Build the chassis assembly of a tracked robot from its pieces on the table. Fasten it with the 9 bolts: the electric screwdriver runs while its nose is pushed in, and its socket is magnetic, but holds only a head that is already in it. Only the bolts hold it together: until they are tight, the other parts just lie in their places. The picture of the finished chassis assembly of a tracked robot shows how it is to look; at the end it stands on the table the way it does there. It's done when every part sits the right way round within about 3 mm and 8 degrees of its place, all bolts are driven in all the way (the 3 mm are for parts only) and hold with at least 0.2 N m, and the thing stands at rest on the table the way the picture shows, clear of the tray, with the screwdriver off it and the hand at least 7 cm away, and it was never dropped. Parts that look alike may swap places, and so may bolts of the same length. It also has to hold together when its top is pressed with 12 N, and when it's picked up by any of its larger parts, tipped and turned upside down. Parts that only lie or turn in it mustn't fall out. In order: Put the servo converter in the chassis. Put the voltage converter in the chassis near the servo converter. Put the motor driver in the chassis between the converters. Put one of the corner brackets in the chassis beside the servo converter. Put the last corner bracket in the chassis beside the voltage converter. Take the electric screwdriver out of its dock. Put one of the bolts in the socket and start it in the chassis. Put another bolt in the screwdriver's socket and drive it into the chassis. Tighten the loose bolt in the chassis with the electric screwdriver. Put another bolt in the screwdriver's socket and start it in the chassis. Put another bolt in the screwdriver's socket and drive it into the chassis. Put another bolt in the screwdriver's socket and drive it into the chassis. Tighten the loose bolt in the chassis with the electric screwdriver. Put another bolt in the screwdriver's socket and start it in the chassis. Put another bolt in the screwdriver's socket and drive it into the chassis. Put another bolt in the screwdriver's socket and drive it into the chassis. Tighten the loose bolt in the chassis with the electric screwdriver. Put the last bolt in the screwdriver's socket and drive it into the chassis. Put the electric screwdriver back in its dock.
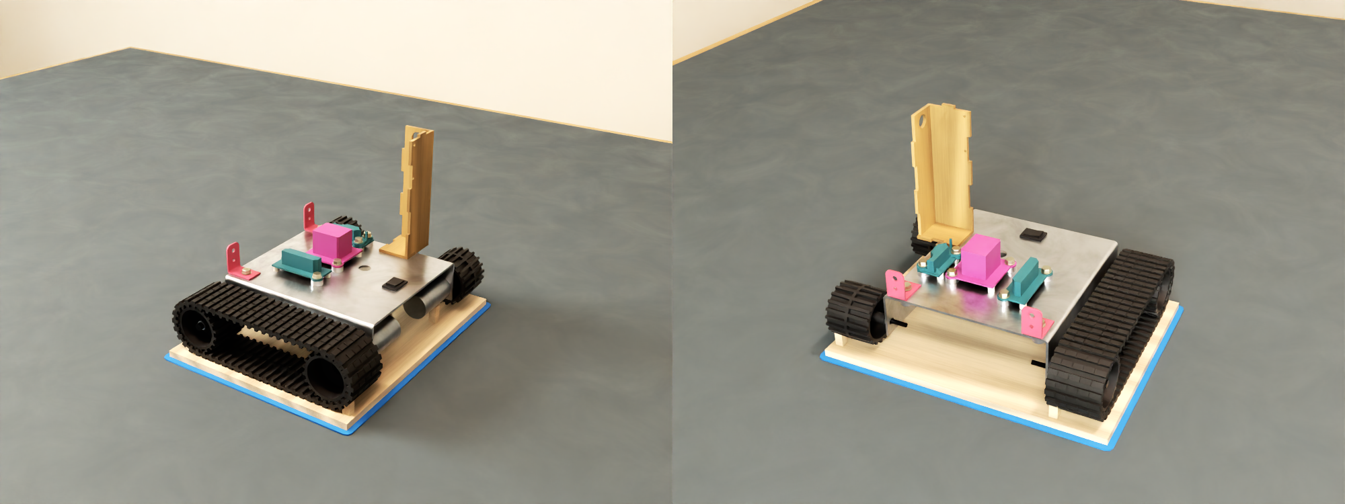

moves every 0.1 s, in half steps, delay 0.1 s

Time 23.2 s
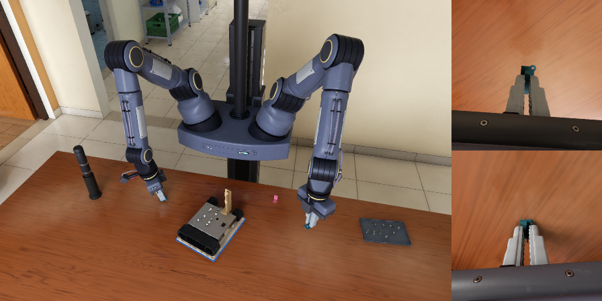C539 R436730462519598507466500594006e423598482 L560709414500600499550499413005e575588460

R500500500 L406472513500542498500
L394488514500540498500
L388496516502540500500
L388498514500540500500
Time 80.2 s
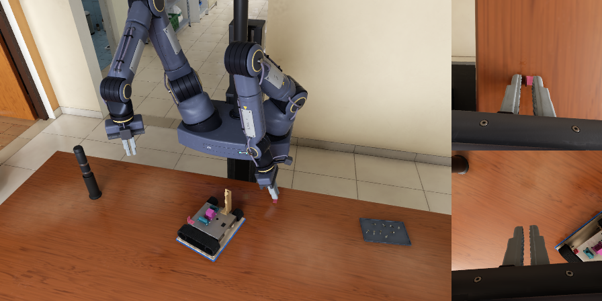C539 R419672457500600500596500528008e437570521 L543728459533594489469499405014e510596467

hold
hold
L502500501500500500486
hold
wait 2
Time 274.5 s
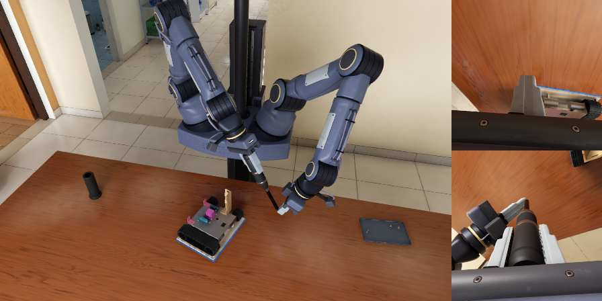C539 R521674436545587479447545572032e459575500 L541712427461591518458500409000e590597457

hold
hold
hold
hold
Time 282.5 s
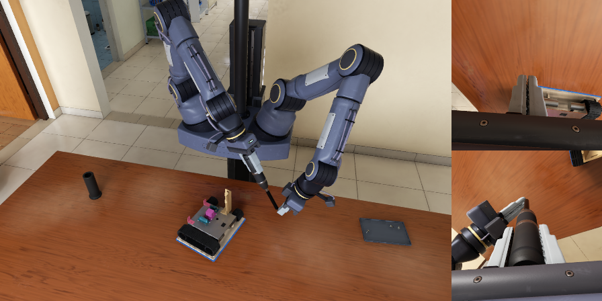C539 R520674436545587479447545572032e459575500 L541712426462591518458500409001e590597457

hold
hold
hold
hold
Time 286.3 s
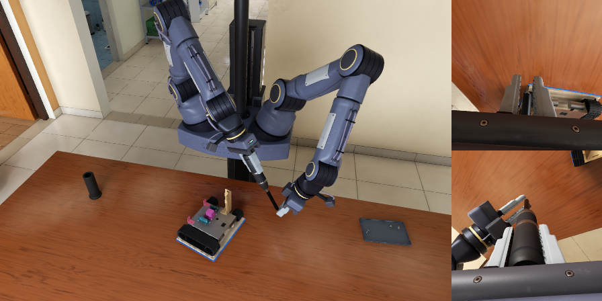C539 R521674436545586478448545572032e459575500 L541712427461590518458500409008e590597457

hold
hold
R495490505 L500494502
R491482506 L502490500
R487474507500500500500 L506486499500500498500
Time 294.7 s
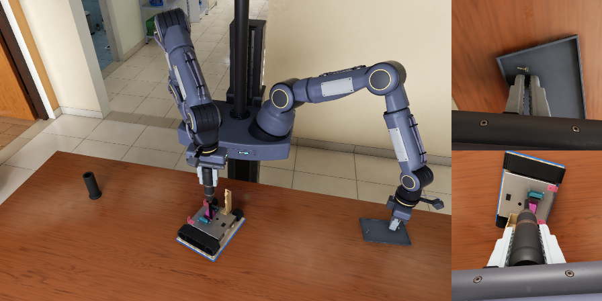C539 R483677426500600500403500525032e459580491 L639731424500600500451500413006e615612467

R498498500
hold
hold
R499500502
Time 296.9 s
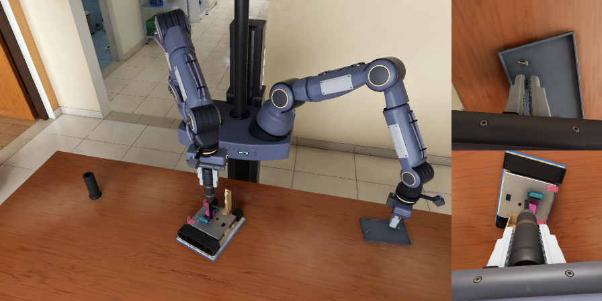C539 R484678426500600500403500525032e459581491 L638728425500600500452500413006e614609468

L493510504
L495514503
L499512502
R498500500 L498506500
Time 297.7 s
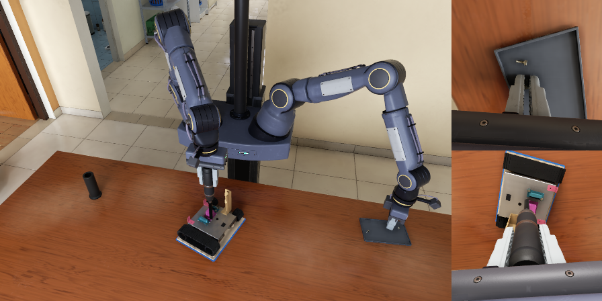C539 R483675426500600500403500525032e459580492 L637731425500600501451501413006e614611467

R499458502
R499462504
R499472504
R499482504
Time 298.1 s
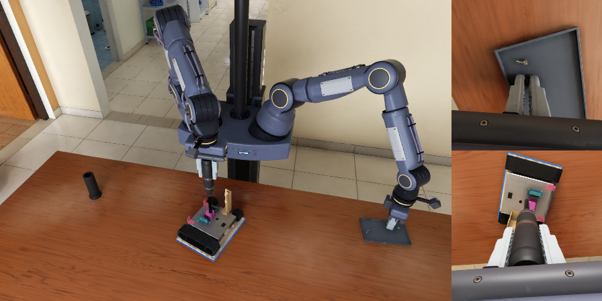C539 R484668426500600500403500525032e458579494 L637731425500600500451500413006e614611467

hold
hold
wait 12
L500498502500500500515
L500498502500500500506
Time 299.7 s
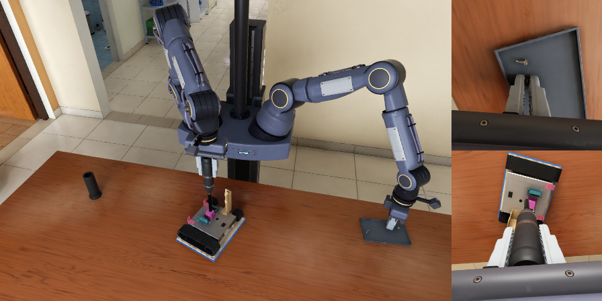C539 R483667426500600500403500525032e458578494 L637731425500600501451501413006e614611467

L499498502
hold
hold
hold
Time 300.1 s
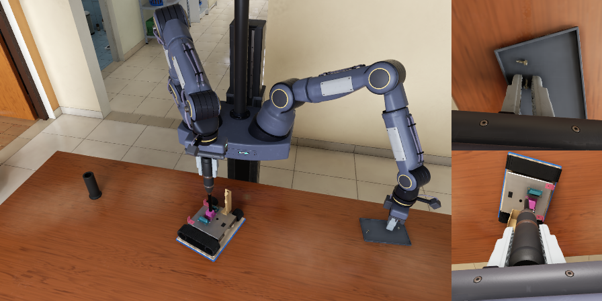C539 R483667426500600500403500525032e458578494 L637731425500600501451501413012e614611467

hold
L499494502
L499490502
L499486502
L500482502
L500480500
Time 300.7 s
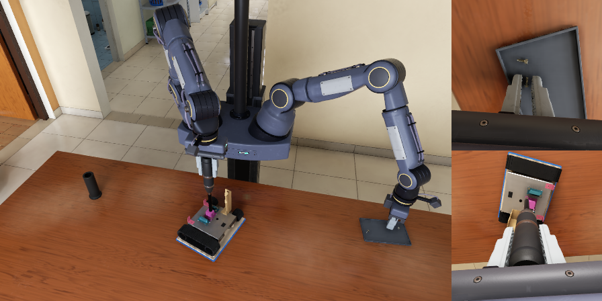C539 R483667426500600500403500525032e458578494 L637729425500600501451501413012e614609468

L499484502
L497490503
L499494502
hold
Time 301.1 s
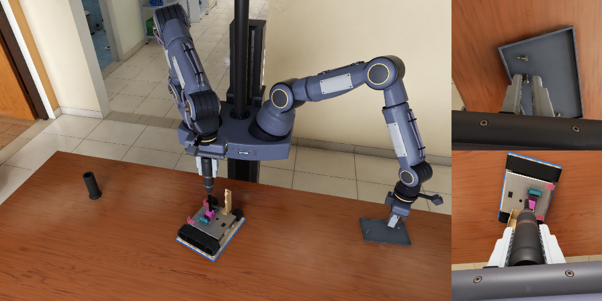C539 R483667426500600500403500525032e458578494 L637727425500600501452501413012e613608469

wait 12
L499494502
L499488502
L500484500
L500484500
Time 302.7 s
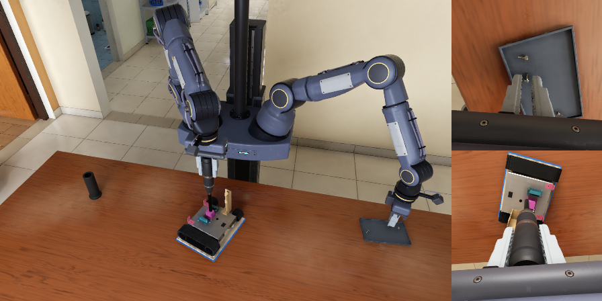C539 R483667426500600500403500525032e458578494 L637726425500600501452501413012e613607469

L502488500
L504494501500498500500
L508504498
L508514498
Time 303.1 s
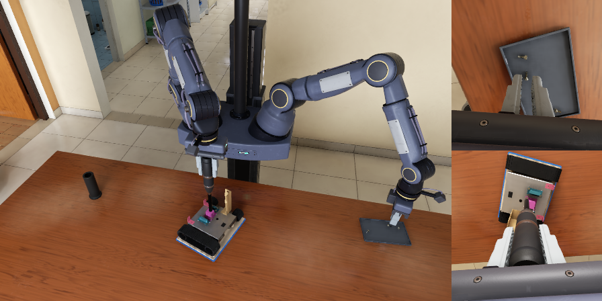C539 R483667426500600500403500525032e458578494 L638724424500600501452501412012e613607469

L506518499500500500503
L502516501
L499512502
L499506502498500499494
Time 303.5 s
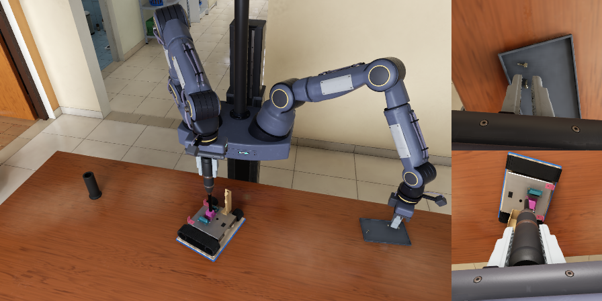C539 R483667426500600500403500525032e458578494 L639728424500600501452501412015e614610468

hold
hold
L499496502500498500505
hold
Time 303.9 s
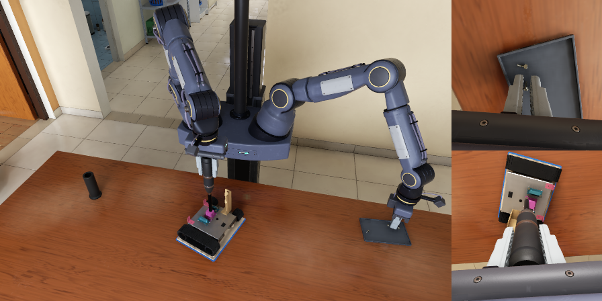C539 R483667426500600500403500525032e458578494 L639729424500600500452500412009e614610468

L499496502500500500500
hold
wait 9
L499500502
L498506500
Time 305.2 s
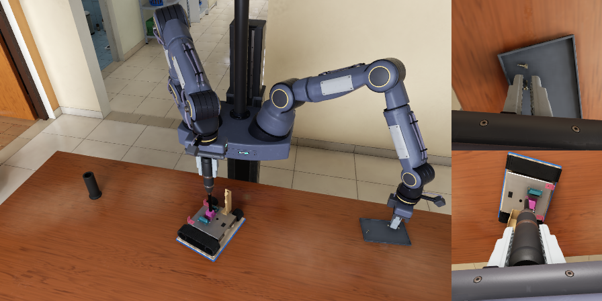C539 R483667426500600500403500525032e458578494 L639729424500600500453500412009e614610468

L499510502
L500508502
L500506502
L499504502
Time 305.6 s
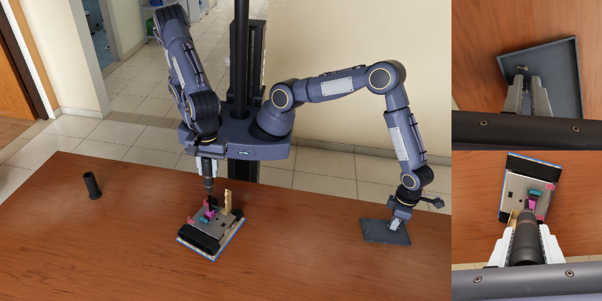C539 R483667426500600500403500525032e458578494 L639731424500600500453500412009e615612468

L499502502
L499500502
L499500502500500500491
hold
hold
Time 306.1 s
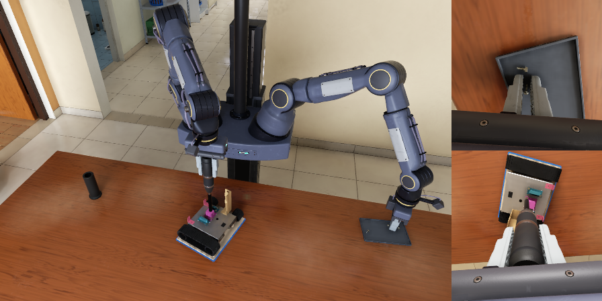C539 R483667426500600500403500525032e458578494 L639731424500600500453500412009e615612467

hold
hold
hold
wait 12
R499492502 L500494502
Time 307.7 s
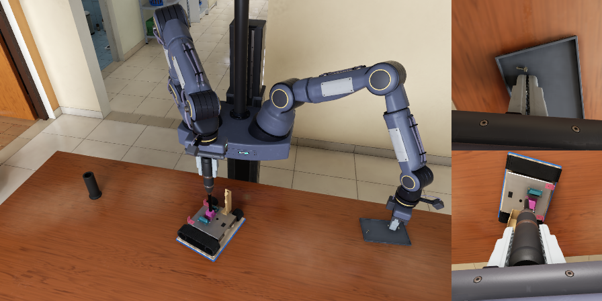C539 R483667426500600500403500525032e458578494 L639731424500600500453500412002e615612467

R499486504500498498500 L500488502
R501472506497496497500 L498480500
R502458508496494493500 L492476502500500502500
R502444510496490491500 L480476503501500504500
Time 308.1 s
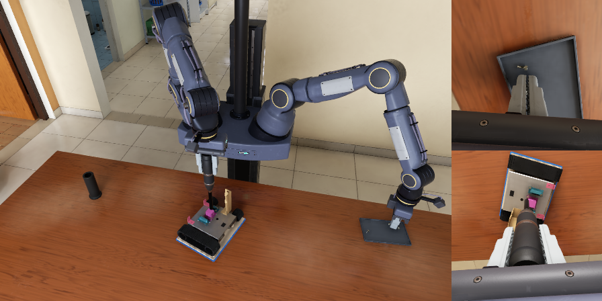C539 R484663426503600498403503523032e456577497 L639728424500600500453500412002e614610468

R503436512495488489500 L464478503504500509500
R509438512493488489500 L441478502508500515500
R517444512493488487500 L419474500509498520500e482484492
R528460512493488487500 L405474501510498522500
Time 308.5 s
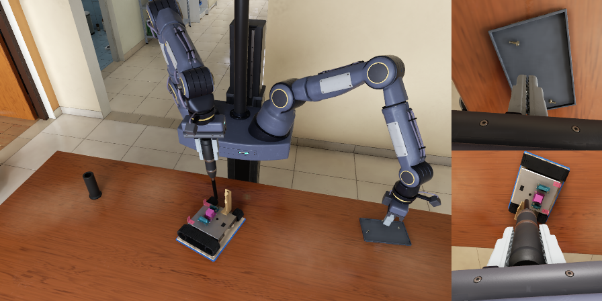C539 R486651428511599495402512514032e452574503 L628724424490599505453500412002e612607468

R540474513493488487500 L394478504510498524500
R549488515493488489500 L390484505513498526500
R553496514493488489500 L389490503513498526500
R555502513493490489500 L390496505513498526500
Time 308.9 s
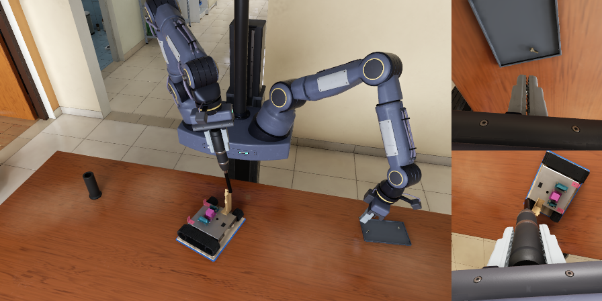C539 R496648430520598491402520504032e451573505 L606721424473595513455499411002e609605466

R555504515491490488500 L387498503513498528500
R555502515491488488500 L390498505513498528500
R557502515491488488500 L388498505513498526500
R555506513491488490500 L388498505513498526500
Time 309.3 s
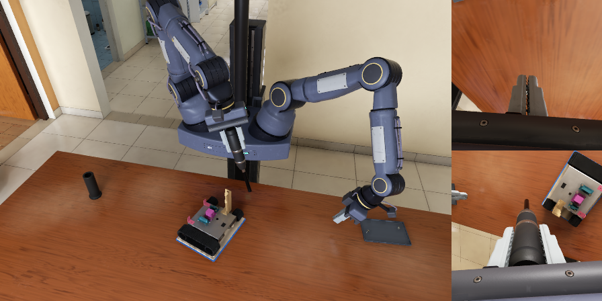C539 R508649433528595487404528495032e452573506 L582721425456587521456499410002e608609462

R547514513491488490500 L387498501513498526500
R538526513491488488500 L387498501513498526500
R528542512489490488500 L389500501512498524500
R517556512489490490500 L400500502510498522500
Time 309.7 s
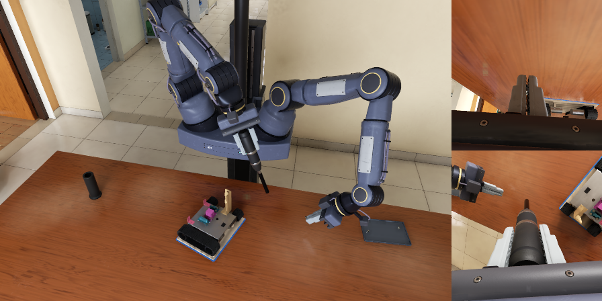C539 R517655435537591483407535485032e453573505 L559721425441576528457500410002e606615456

R509566512489490490500 L416502502509498520500
R507566511491490490500 L437500503508498515500
R504558509492492492500 L458496504504500509500
R503542505495494495500 L476492504501500504500
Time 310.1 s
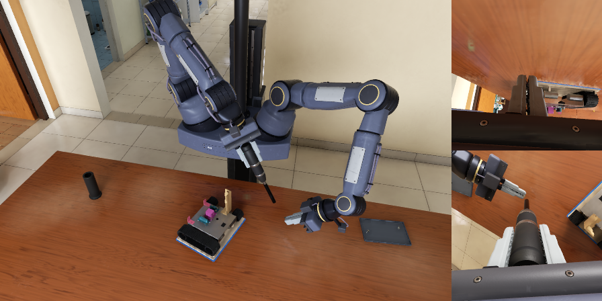C539 R519669436544588480411539477032e451576500 L546721425433567532458501409002e605621452

R503530505497496497500 L489490505
R505518503498498499500 L495492503
R502510501
R502504501
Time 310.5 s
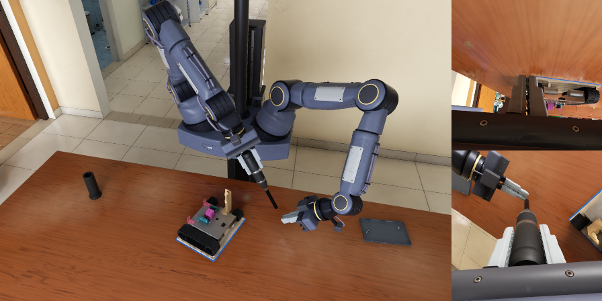C539 R520674437545587479412540474032e452577497 L544720425432567531458500409002e605620452

hold
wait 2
R499496502500500498500
hold
hold
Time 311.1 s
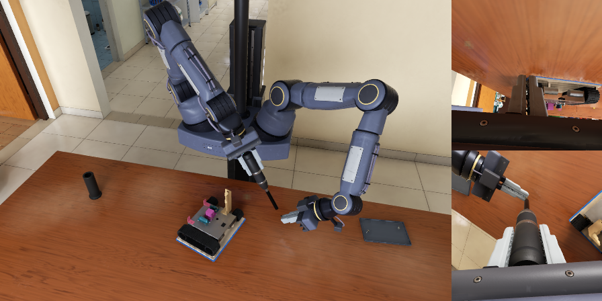C539 R520674436545587479412540474032e451578496 L544720425432567531458500409002e605620452

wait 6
L499496502500500502500
L495490503504500509500
L489484507506500515500
L485478508
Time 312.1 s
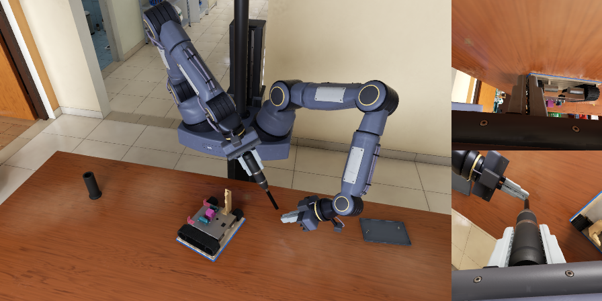C539 R520674436545587479412540474032e451578496 L543719426429562533458500409002e606622452

L485476508501500504500
R497496503 L487478507
L489482507
L493486504
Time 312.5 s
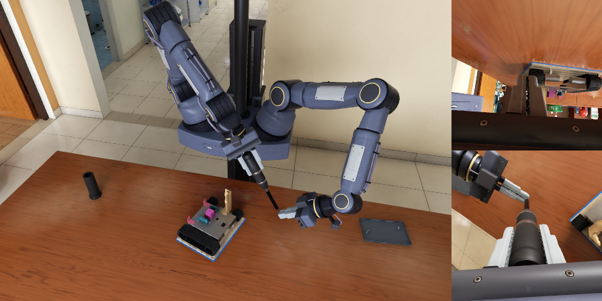C539 R520674436545587479412540474032e451578496 L541715427428560533458500409002e606620453

L495488503
L497490503
L497492503
hold
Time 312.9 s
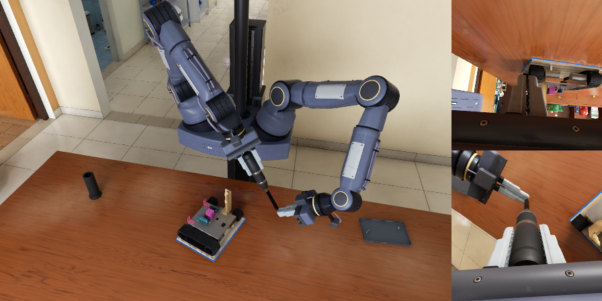C539 R520674436545587479412540474032e451578496 L540713427428560533458500409002e606618454

R499498502500502500500
R499498502505510497500 L499498502
R499498502511522493500 L497496505
R499498502518534491500
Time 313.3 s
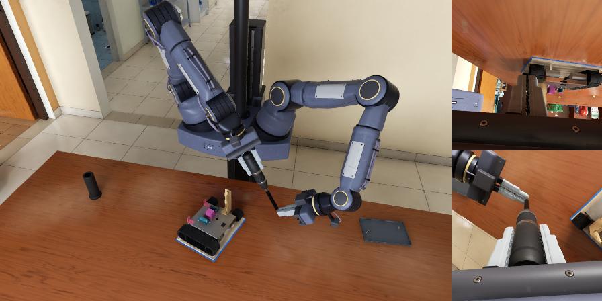C539 R520674436546587480411543483032e452577497 L540713427428561533458500409002e606618454

R500498502522544490500
R500498502526552487500
R500498502528554487500 L497496503
R499498502526554487500 L496496501
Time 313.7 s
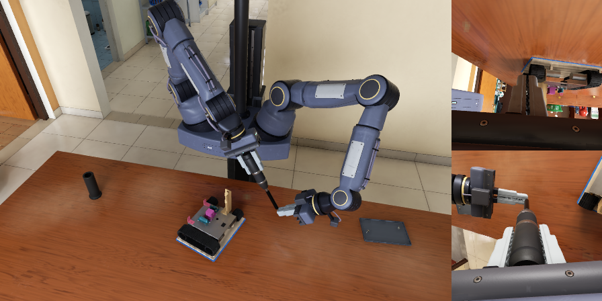C539 R520674436546587480416549521032e455576498 L540713427428561533458500409002e606618454

R500498502528554487500
R500500502528552487500 L499496502
R500500500528554487500 L499496502
R499498502526550487500
